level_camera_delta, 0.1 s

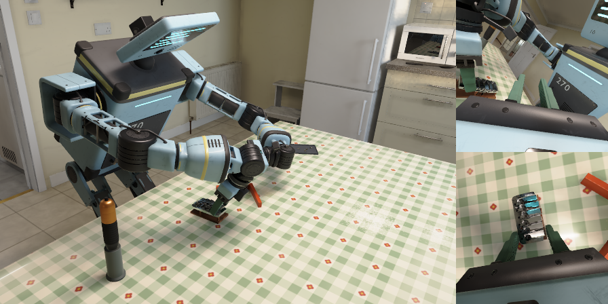R -9 626 971, -40 88 24, 52 1 85, 56. L 19 515 1102, -92 -15 -36, -25 -46 85, 30. Base. Camera 1429, 1 41 91, 100 -3 0

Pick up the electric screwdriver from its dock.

R500499500500500500508 L501500501 B500500500
